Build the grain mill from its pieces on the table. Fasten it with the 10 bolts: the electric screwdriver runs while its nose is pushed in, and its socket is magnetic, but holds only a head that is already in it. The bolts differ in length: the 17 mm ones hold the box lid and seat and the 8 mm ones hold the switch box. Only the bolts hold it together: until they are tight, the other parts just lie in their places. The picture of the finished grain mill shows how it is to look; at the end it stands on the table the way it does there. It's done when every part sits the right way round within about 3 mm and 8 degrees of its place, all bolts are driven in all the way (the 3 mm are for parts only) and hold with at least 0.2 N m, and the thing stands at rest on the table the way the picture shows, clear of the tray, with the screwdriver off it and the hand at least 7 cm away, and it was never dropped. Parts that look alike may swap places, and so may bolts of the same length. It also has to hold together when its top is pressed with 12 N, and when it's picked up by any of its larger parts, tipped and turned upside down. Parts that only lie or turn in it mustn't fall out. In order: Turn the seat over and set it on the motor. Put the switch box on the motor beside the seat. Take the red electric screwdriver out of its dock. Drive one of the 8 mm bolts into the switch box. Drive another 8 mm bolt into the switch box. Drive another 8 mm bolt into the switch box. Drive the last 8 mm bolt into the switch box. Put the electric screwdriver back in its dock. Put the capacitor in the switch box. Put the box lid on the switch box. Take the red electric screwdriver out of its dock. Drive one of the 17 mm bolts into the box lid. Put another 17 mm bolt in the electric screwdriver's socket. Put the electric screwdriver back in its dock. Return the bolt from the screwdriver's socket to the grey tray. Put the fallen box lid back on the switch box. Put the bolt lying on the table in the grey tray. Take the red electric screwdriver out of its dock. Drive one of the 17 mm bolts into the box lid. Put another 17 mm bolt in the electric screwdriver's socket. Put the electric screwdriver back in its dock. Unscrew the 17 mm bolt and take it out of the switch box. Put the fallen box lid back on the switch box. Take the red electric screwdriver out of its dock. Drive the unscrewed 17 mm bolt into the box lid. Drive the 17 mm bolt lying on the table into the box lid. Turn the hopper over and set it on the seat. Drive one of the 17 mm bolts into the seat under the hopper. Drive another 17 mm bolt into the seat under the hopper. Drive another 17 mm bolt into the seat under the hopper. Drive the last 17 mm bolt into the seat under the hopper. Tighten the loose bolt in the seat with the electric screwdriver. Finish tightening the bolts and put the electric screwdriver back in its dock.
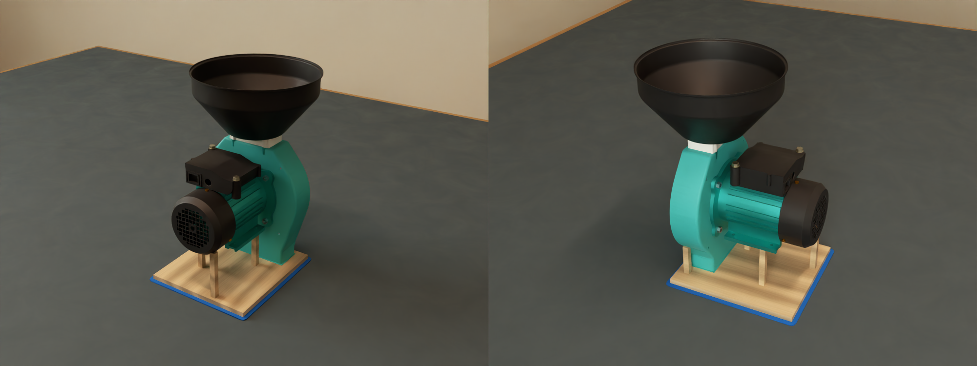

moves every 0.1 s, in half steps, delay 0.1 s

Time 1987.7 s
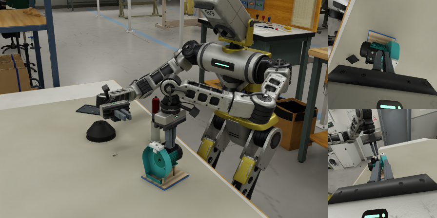C522 R468638563554497416416500446010e476646670 L507648525500600500436500423006e577609519

hold
hold
hold
hold
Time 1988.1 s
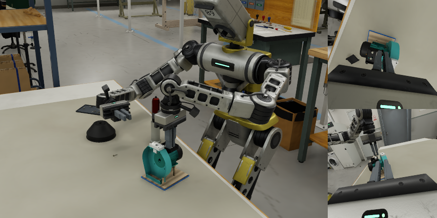C522 R468638563554497416416500446010e476646670 L507648525500600500436500423006e577609519

hold
hold
hold
hold
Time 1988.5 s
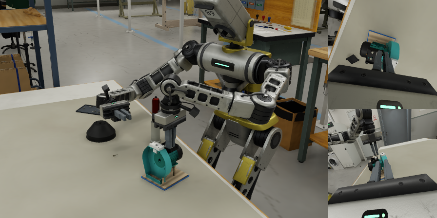C522 R468638563554497416416500446010e476646670 L507648525500600500436500423006e577609519

hold
hold
hold
hold
